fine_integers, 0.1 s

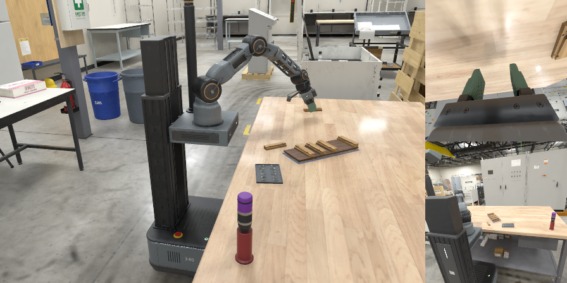R 566 346 64, 44 4 -90, -5 100 3, 51. Base. Camera 471 -1516 616, -23 89 -38, 97 24 -3
56582,34628,6421,-540,26812,486,5054,0,0,0

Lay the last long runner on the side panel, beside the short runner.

56636,40161,6571,-2049,26518,868,5054,2,0,5
